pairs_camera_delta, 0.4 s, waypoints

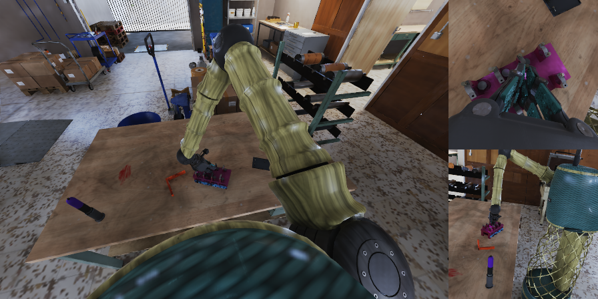R -80 115 909, 46 37 81, 52 62 -58, 6. Base. Head -27 47. Camera 1613, 0 -68 -73

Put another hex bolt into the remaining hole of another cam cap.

position x=+0 y=+0 z=+0 grip=+5 | base forward=+0 left=+0 turn_left=+0.0
